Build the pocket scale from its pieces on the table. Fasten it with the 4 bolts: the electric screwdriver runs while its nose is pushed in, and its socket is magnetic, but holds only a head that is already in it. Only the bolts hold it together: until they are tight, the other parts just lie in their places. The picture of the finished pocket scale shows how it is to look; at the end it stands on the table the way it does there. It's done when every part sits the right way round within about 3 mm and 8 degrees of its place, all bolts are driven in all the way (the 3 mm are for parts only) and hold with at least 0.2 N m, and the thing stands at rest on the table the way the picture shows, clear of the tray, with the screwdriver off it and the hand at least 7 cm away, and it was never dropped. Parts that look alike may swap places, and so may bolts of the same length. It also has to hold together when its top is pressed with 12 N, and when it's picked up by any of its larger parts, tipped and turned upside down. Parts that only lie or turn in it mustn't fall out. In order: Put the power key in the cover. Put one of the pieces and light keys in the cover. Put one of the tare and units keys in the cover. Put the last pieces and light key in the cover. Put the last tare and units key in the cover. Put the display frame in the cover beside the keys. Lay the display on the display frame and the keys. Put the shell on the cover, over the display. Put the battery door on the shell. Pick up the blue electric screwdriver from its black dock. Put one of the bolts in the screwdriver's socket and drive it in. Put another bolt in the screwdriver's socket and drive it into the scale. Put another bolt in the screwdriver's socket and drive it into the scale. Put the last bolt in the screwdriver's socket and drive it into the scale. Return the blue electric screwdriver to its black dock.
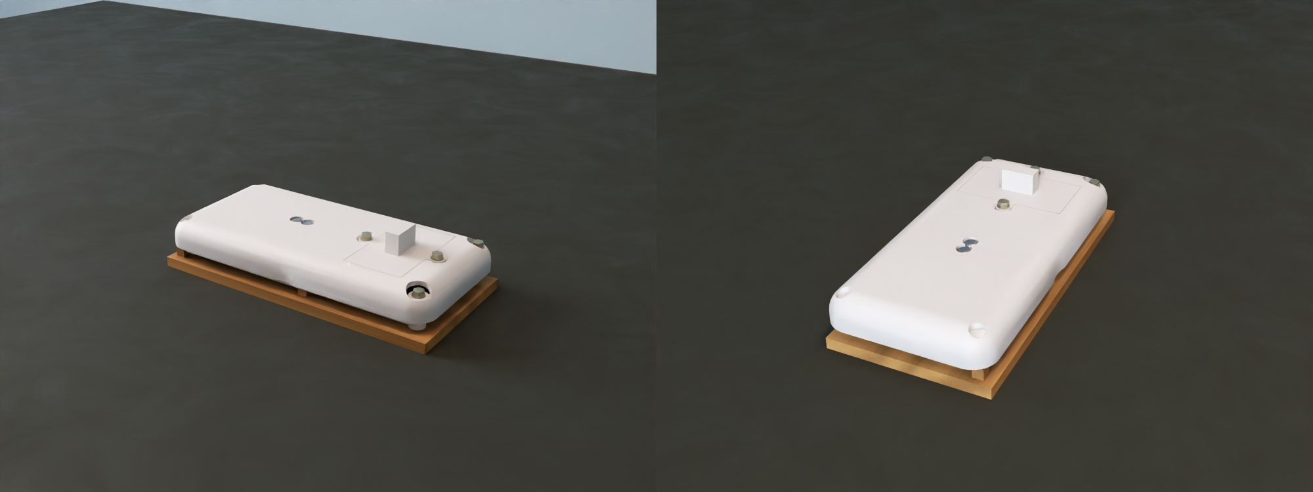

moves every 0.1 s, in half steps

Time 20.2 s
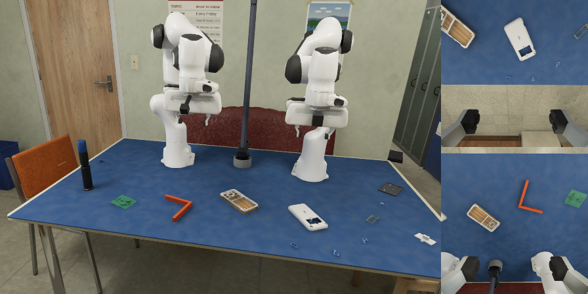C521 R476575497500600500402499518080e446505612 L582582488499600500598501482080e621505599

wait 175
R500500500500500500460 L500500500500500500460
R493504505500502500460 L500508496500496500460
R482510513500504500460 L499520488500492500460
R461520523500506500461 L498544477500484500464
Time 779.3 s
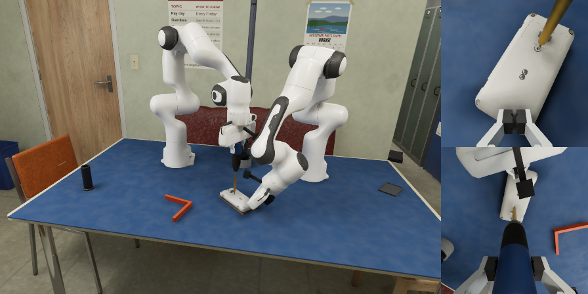C521 R519612525501600500435500424037e454506610 L534661509442576528543500590004e594522545

hold
R496502498
hold
hold
hold
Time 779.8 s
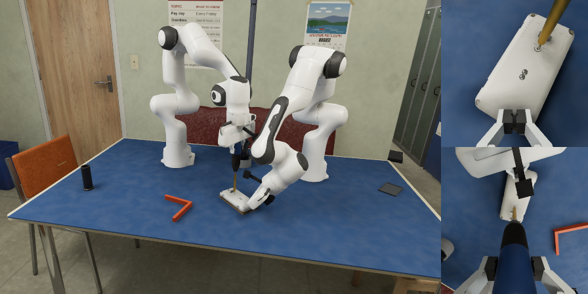C521 R519612525501600500435501424037e454506610 L534661509442576528543500590004e594522545

R499502497
hold
R500502500
hold
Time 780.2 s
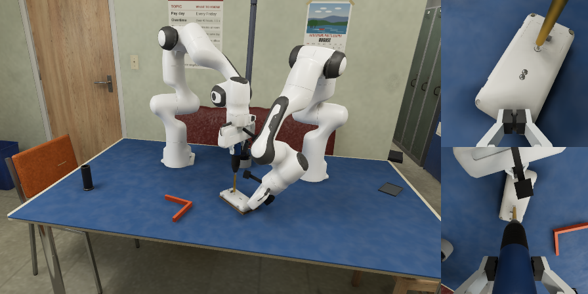C521 R518612525501600500435501424037e454506609 L534661509442576528543500590004e594522545

R504498502
R502500501
hold
R500500500
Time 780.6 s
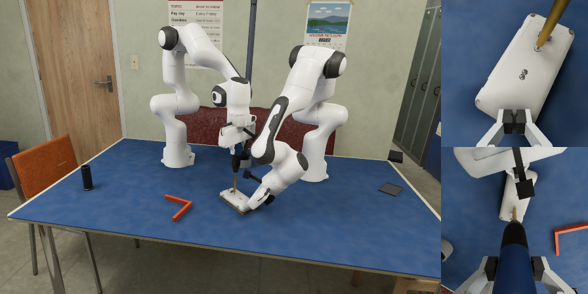C521 R519613525501600500435500424037e454506609 L534661509442576528543500590004e594522545

hold
hold
hold
hold
hold
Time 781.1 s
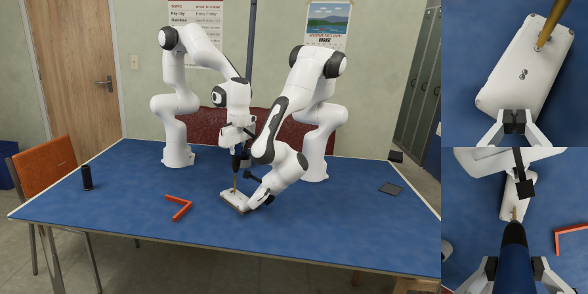C521 R519613525501600500435500424037e454506609 L534661509442576528543500590004e594522545

hold
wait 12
R500500500
R500504500
R500508500
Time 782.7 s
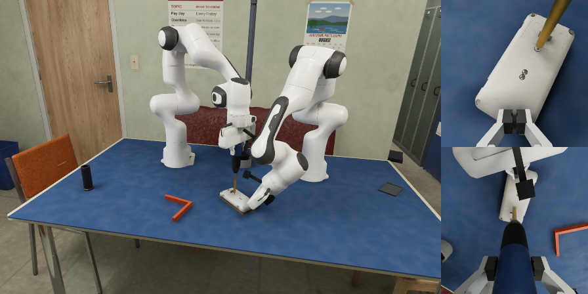C521 R519614525501600499435500424037e454506609 L534661509442576528543500590004e594522545

R500510500
R500508500
R499510502
R497510501
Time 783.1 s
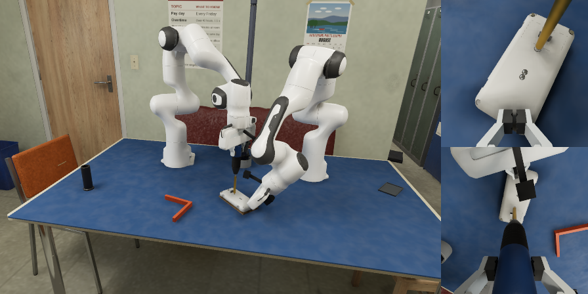C521 R519615525501600500435500424037e455506608 L534661509442576528543500590004e594522545

hold
hold
hold
hold
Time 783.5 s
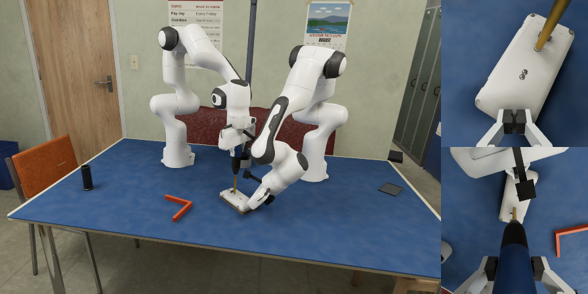C521 R519615525501600500435500424037e455506608 L534661509442576528543500590004e594522545

hold
hold
hold
hold
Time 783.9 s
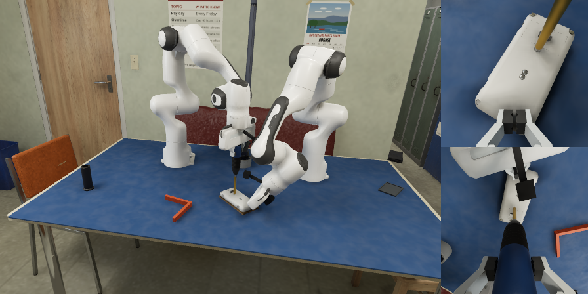C521 R519615525501600500435500424037e455506608 L534661509442576528543500590004e594522545

R500508500
R500510500
hold
R499508502
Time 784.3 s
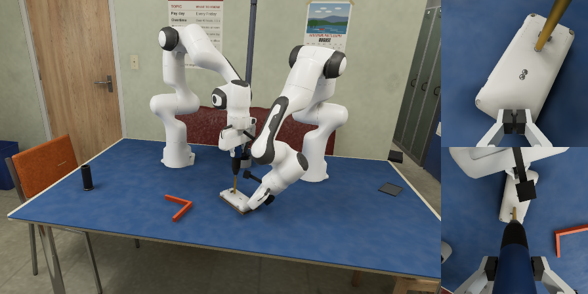C521 R519615525501600500435500424037e455507608 L534661509442576528543500590004e594522545

hold
R499510502
hold
hold
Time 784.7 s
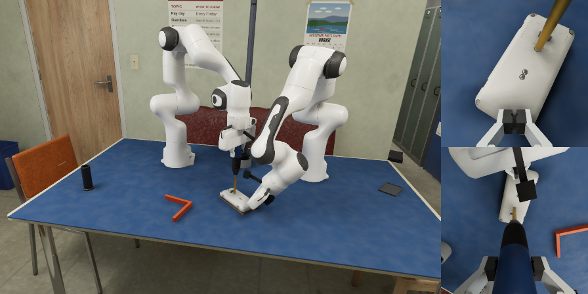C521 R519616525500600500435500424037e455507607 L534661509442576528543500590004e594522545

hold
hold
R497510501
hold
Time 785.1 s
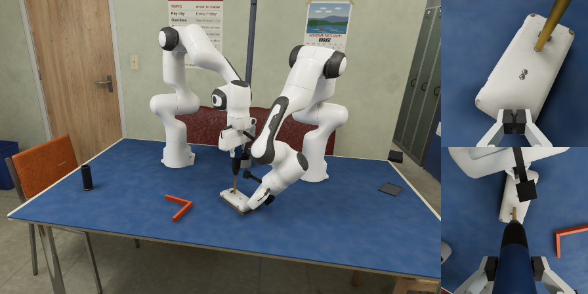C521 R519616525501600500435500424037e455507607 L534661509442576528543500590004e594522545

hold
hold
hold
hold
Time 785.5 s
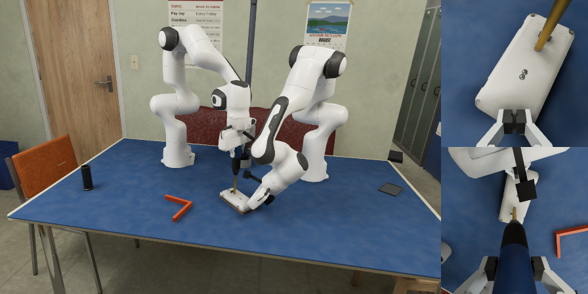C521 R519616525501600500435500424037e455507607 L534661509442576528543500590004e594522545

hold
R499510502
hold
hold
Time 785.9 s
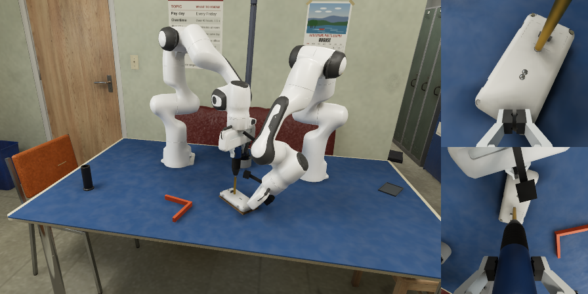C521 R519616525501600500435500424037e455507607 L534661509442576528543500590004e594522545

hold
hold
hold
hold
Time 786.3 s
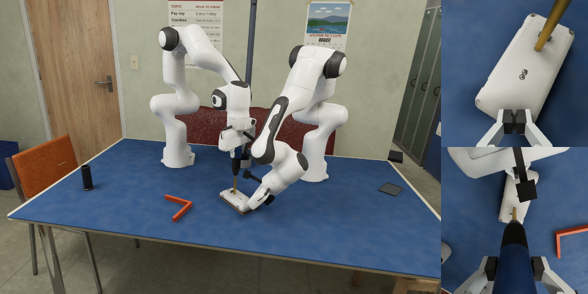C521 R519616525501600500435500424037e455507607 L534661509442576528543500590004e594522545

R500510500
hold
hold
hold
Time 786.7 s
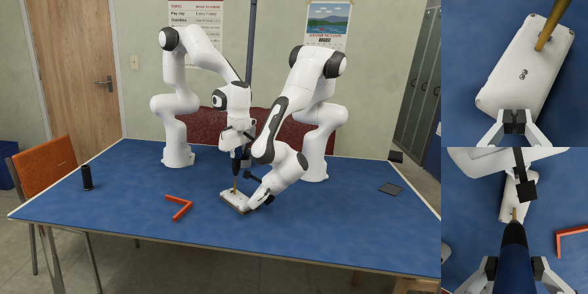C521 R519616525500600500435500424037e455507607 L534661509442576528543500590004e594522545

hold
hold
R497510501
hold
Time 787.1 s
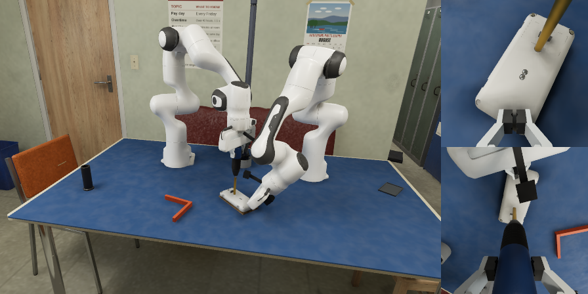C521 R519616525501600500435500424037e455507607 L534661509442576528543500590004e594522545

hold
R499510502
hold
hold
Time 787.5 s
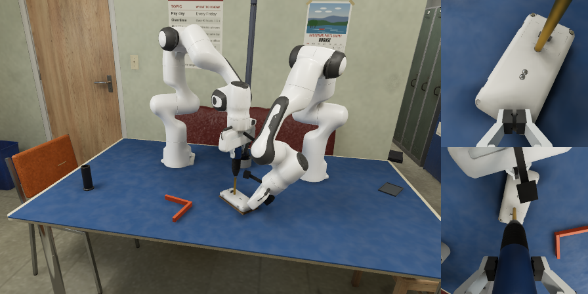C521 R519617525501600500436500423037e455507607 L534661509442576528543500590004e594522545

hold
hold
R497510501
R497512501
hold
R499510502
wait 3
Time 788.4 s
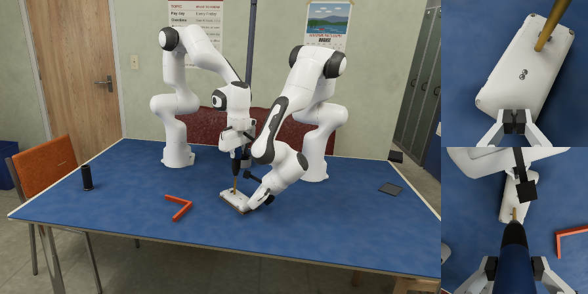C521 R519617525501600500435500424037e455507607 L534661509442576528543500590004e594522545

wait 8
R497512501
hold
R499510502
R499510502
hold
hold
hold
hold
R497512501
hold
hold
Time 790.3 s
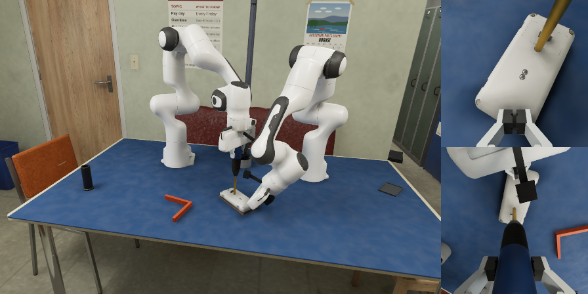C521 R519617525501600500435500424037e455507607 L534661509442576528543500590004e594522545

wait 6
R499510502
R499504502
R499496502
R499488502
R499484502
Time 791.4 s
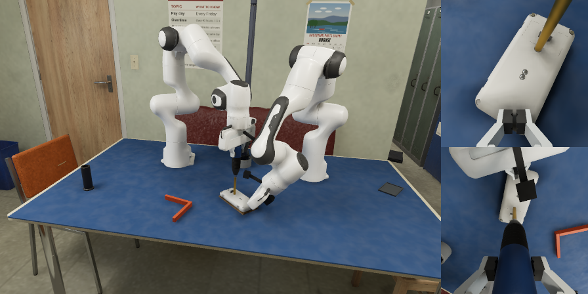C521 R519615525501600499435500424037e455507608 L534661509442576528543500590004e594522545

R500472500
R500466500
R500472500
R500482500
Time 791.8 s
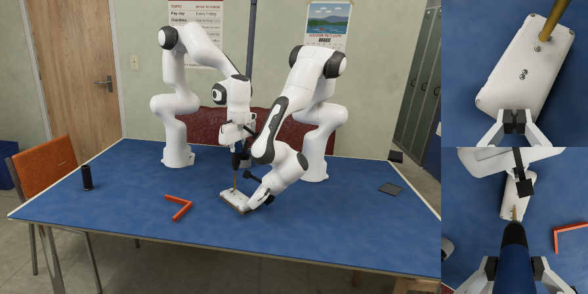C521 R519610525501600499435500424037e454506611 L534661509442576528543500590004e594522545

R501488498
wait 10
R500498500
hold
hold
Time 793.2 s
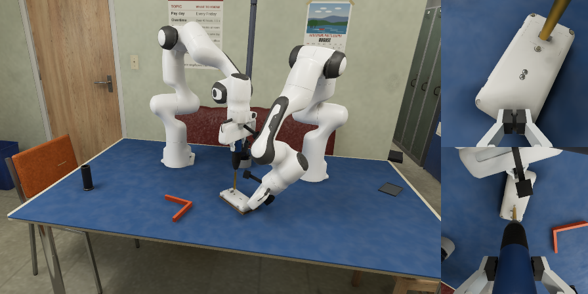C521 R519609525501600499435500424037e454506611 L534661509442576528543500590004e594522545

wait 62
R500490500 L501498503
R500476500 L503484504
R495456502500506500500 L513464497493508496500
R481438502500516500500 L532444485479522492500
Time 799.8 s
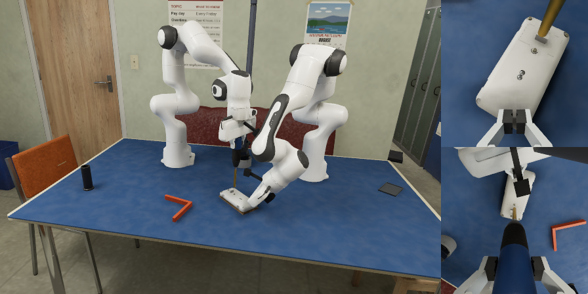C521 R519605525500600500434500425037e453506613 L535657509443577527545501589004e595520548

R461426503500530500500 L556440473471534487500
R436428503500546500500e482498567 L574452464466544483500
R414442506502554501500 L589470457468550479536
R401464510502558501500 L592482455471552478500
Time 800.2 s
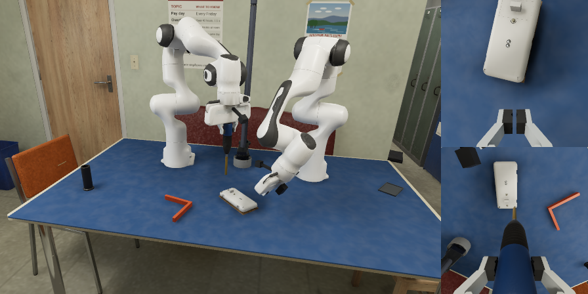C521 R506591526501600499415500448037e449505627 L549647502460589523570514570004e602513557

R394482511502558501500 L596488452471554477500
R391492512502558501500 L598490453471554477500
R391496512502556501500 L599492454473552478500
R394498511502554501500 L598490453473550478500
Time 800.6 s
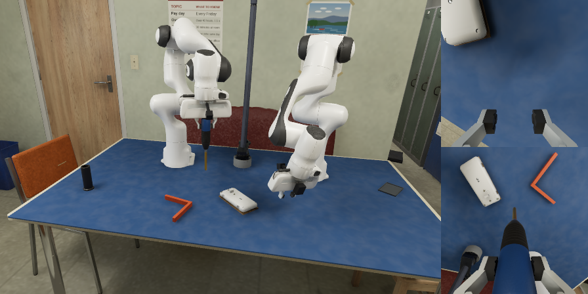C521 R484589529501600499401501487037e446507640 L569645492482597515593512535040e607511560

R394500509501554503500 L590492456475546478500
R396500510501556503500 L577492463478540482500
R395500512502556501500 L558494473483530485500
R393500513502554501500 L539496481489520490500
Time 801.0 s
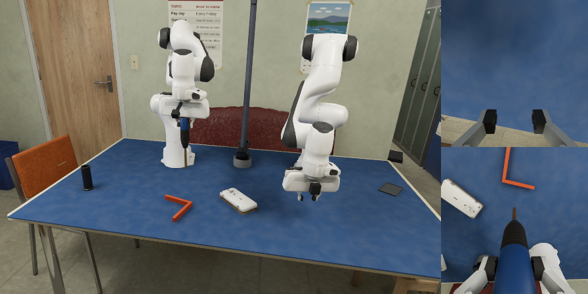C521 R462589531500600500404500528037e448509648 L585643484497600502600503505040e610510561

R391500512501554503500 L521500490494510495500
R392502510499556502500 L511502496
R392504510499556502500
R390502509502556501500 L500500500
